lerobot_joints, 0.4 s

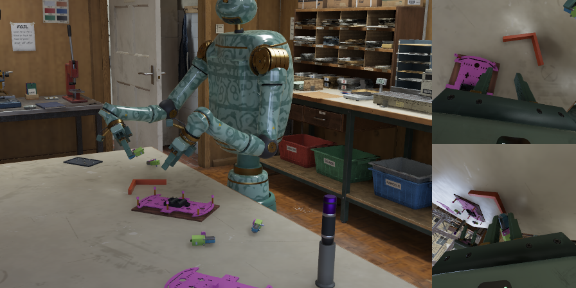R joints 39 11 -17 69 103 -122 -96, 495 -107 99, -18 65 -74, -45 -72 -52, 19. L joints 9 8 1 117 69 -113 -3, 453 189 126, 40 -42 -81, -76 -65 -4, 48. Torso joints 362. Base. Camera 1173 1871 626, -46 -86 -23, -88 47 1
{"right_j1.pos": 38.8, "right_j2.pos": 11.0, "right_j3.pos": -17.3, "right_j4.pos": 69.0, "right_j5.pos": 103.3, "right_j6.pos": -121.9, "right_j7.pos": -95.9, "right_grip.pos": 17, "left_j1.pos": 9.5, "left_j2.pos": 7.9, "left_j3.pos": 1.1, "left_j4.pos": 116.6, "left_j5.pos": 69.4, "left_j6.pos": -113.1, "left_j7.pos": -3.3, "left_grip.pos": 44, "t1.pos": 362.4, "forward.pos": 0.0, "left.pos": 0.0, "turn_left.pos": 0.0}

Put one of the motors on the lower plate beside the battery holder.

{"right_j1.pos": 32.4, "right_j2.pos": 9.1, "right_j3.pos": -11.7, "right_j4.pos": 69.0, "right_j5.pos": 113.7, "right_j6.pos": -114.5, "right_j7.pos": -84.3, "right_grip.pos": 0, "left_j1.pos": -5.8, "left_j2.pos": -3.2, "left_j3.pos": 1.5, "left_j4.pos": 123.0, "left_j5.pos": 66.4, "left_j6.pos": -80.1, "left_j7.pos": -30.1, "left_grip.pos": 34, "t1.pos": 362.9, "forward.pos": 0.0, "left.pos": -0.1, "turn_left.pos": 0.0}
